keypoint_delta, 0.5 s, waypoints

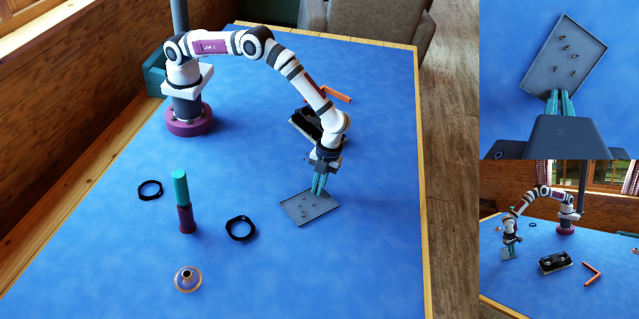R 232 797 672, -5 100 -7, -85 0 52, 6. Camera 814, 0 71 71, 100 0 0

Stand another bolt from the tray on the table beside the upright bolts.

R489482498510501528520501522
